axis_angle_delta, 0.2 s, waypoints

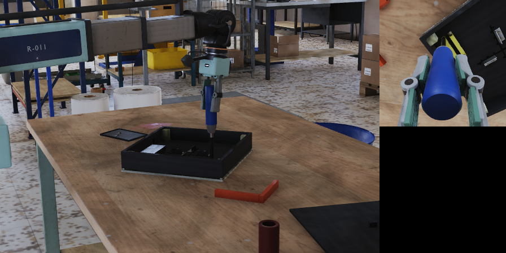R 723 160 206, -15 -4 -99, -24 97 -1, 31. Base. Camera 16 -1396 583, 37 90 -25, 92 -39 -2

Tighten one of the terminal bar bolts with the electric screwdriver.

position: 0.0 0.0 -0.1; gripper: 2.2
base: 0.0 0.1 0.0
